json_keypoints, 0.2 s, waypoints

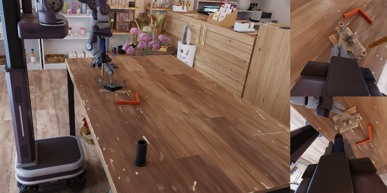R 335 -154 1023, 1 2 -100, 87 -49 0, 35. L 406 -88 843, 42 -67 -61, -86 -52 -2, 9. Base. Camera -26 -1707 1426, 35 84 -40, 93 -36 7
{"right": {"points": [334.4, -156.5, 1142.8, 311.7, -140.3, 1022.9, 359.2, -167.2, 1022.7]}, "left": {"points": [356.6, -7.4, 916.8, 393.9, -95.5, 842.9, 418.9, -80.4, 843.3]}, "base": [0.0, 0.0, 0.000]}

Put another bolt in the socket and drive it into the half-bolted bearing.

{"right": {"points": [367.8, -139.4, 1161.3, 349.9, -126.1, 1041.3, 388.2, -147.7, 1041.3]}, "left": {"points": [361.2, 34.5, 928.9, 406.3, -42.3, 847.1, 429.8, -24.2, 848.5]}, "base": [0.0, 0.2, 0.000]}
